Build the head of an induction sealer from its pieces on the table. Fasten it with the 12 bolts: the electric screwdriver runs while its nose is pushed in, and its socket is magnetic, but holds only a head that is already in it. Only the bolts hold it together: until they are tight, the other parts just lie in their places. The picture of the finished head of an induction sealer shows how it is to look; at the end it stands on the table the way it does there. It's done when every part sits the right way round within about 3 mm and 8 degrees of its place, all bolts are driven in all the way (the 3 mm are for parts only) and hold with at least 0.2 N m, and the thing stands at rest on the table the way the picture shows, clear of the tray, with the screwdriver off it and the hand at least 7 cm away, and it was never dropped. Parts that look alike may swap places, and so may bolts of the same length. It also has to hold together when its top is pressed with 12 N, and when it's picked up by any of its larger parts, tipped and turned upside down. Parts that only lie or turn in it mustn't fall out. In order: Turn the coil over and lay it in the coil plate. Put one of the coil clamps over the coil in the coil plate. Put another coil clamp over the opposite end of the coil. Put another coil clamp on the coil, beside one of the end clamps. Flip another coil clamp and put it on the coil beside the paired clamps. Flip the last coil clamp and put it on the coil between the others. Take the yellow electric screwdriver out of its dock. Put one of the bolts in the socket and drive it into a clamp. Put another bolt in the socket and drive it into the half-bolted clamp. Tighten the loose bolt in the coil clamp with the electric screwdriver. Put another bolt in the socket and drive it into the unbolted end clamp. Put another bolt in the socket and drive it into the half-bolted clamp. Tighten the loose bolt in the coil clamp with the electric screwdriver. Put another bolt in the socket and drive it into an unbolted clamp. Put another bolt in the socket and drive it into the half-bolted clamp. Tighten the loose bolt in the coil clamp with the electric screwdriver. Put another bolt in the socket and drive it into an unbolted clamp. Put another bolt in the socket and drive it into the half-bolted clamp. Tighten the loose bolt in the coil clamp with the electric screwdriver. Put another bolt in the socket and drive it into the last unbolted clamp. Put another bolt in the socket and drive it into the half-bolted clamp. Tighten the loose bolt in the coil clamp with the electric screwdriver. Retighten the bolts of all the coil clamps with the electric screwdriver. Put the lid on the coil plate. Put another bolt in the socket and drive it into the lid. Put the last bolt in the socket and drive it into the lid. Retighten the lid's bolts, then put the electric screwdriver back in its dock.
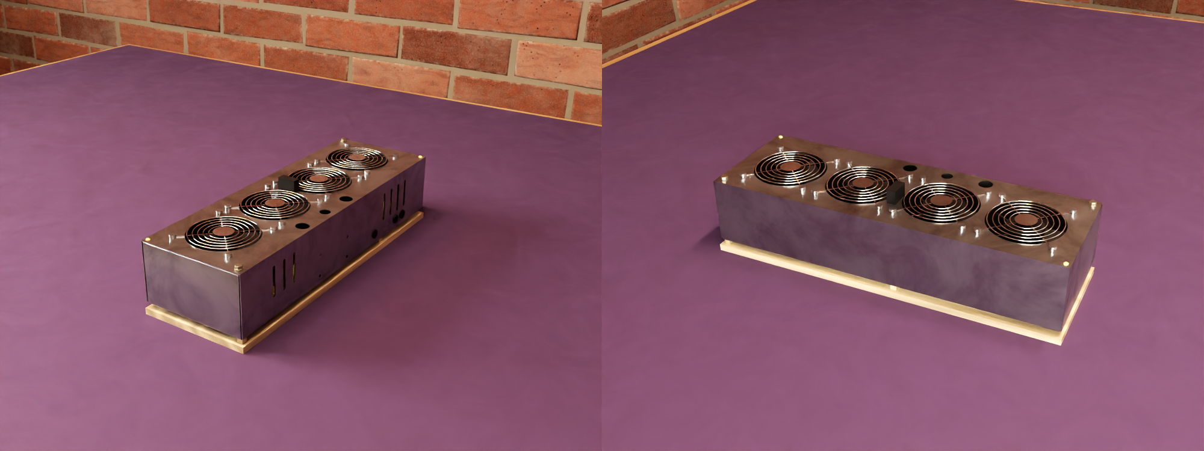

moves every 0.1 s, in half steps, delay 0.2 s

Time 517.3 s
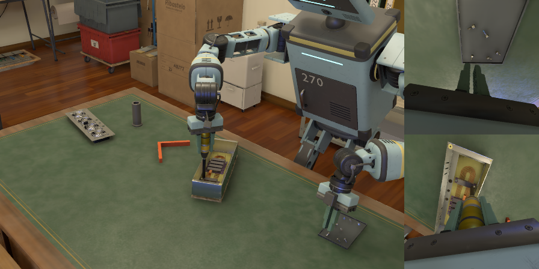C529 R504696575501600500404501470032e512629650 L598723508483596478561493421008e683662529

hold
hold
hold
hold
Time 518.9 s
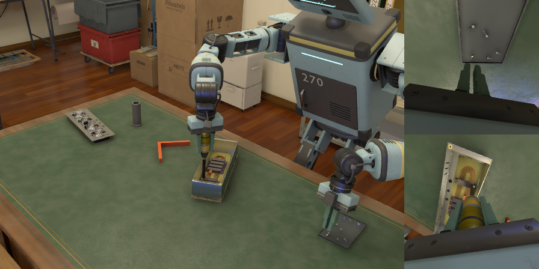C529 R504696575501600500404501471032e512629651 L598723508483596478561493421008e683662529

hold
hold
hold
hold
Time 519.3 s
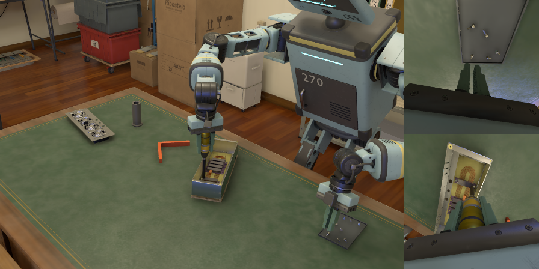C529 R504696575501600500404501471032e512629651 L598723508483596478561493421008e683662529

hold
hold
hold
hold
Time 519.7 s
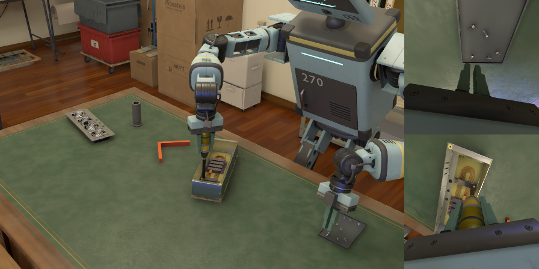C529 R504696575501600500404501471032e512629651 L598723508483596478561493421008e683662529

hold
hold
hold
hold
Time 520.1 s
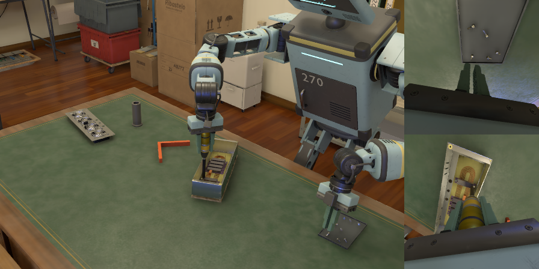C529 R504696575501600500404501471032e512629651 L598723508483596478561493421008e683662529

hold
hold
hold
hold
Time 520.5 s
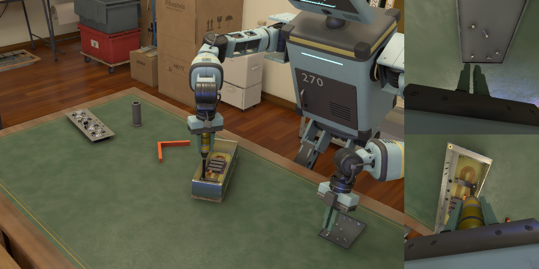C529 R504696575501600500404501471032e512629651 L598723508483596478561493421008e683662529

hold
hold
hold
hold
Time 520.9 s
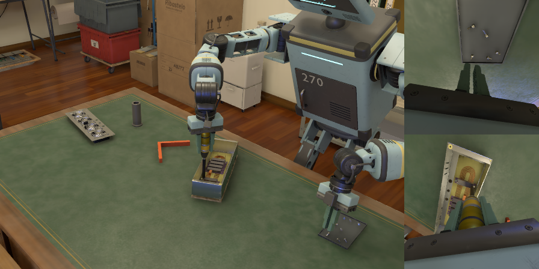C529 R504696575501600500404501471032e512629651 L598723508483596478561493421008e683662529

hold
hold
hold
hold
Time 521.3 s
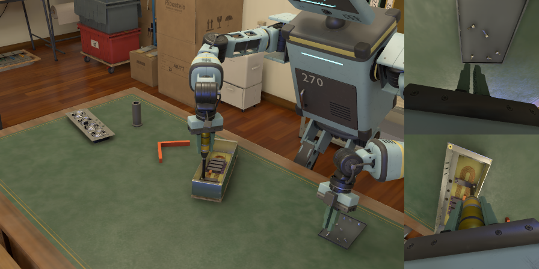C529 R504696575501600500404501471032e512629651 L598723508483596478561493421008e683662529

hold
hold
hold
hold
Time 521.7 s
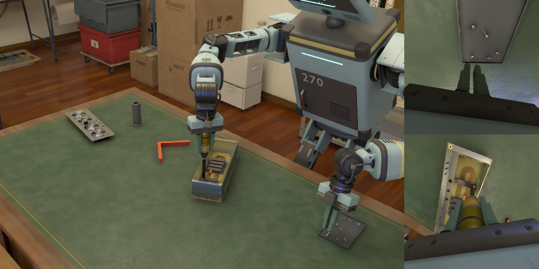C529 R504696575501600500404501471032e512629651 L598723508483596478561493421008e683662529

hold
hold
hold
hold
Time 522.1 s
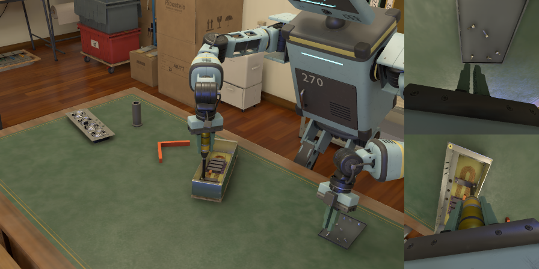C529 R504696575501600500404501471032e512629651 L598723508483596478561493421008e683662529

hold
hold
hold
hold
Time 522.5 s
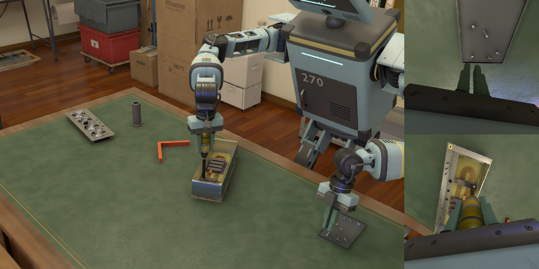C529 R504696575501600500404501471032e512629651 L598723508483596478561493421008e683662529

hold
hold
hold
hold
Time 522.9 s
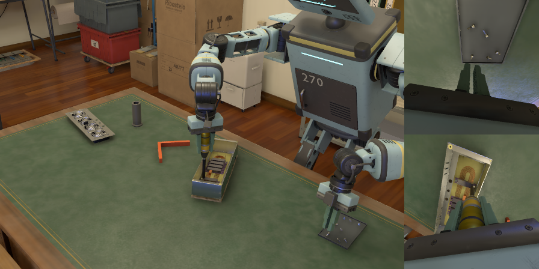C529 R504696575501600500404501471032e512629651 L598723508483596478561493421008e683662529

hold
hold
hold
hold
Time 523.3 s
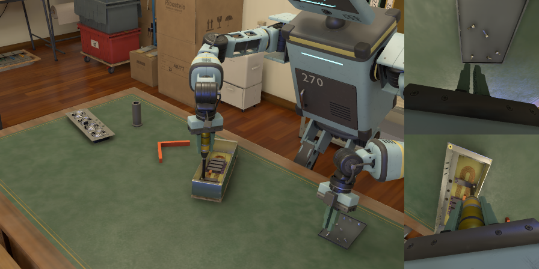C529 R504696575501600500404501471032e512629651 L598723508483596478561493421008e683662529

hold
hold
hold
hold
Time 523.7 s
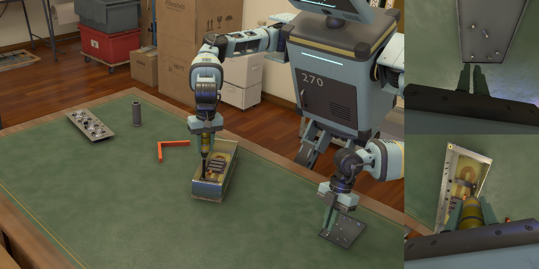C529 R504696575501600500404501471032e512629651 L598723508483596478561493421008e683662529

hold
hold
hold
hold
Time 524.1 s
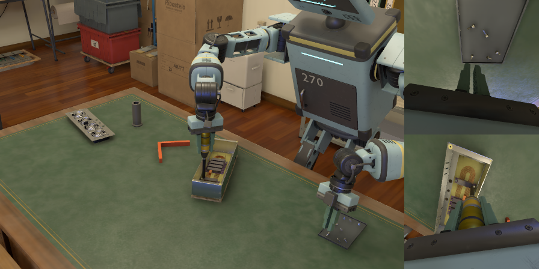C529 R504696575501600500404501471032e512629651 L598723508483596478561493421008e683662529

hold
hold
hold
hold
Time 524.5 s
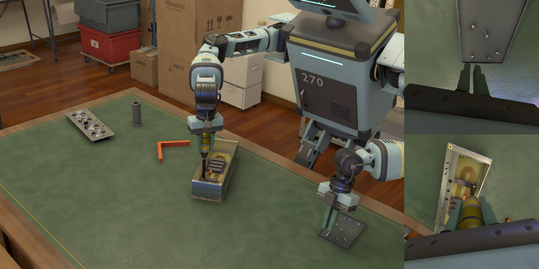C529 R504696575501600500404501471032e512629651 L598723508483596478561493421008e683662529

hold
hold
hold
hold
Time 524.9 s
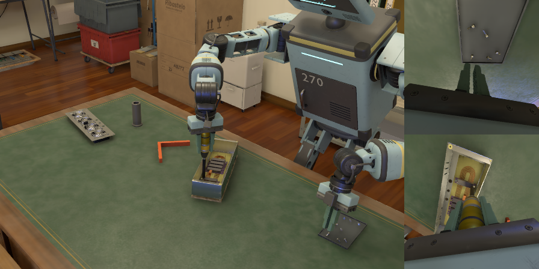C529 R504696575501600500404501471032e512629651 L598723508483596478561493421008e683662529

hold
hold
hold
hold
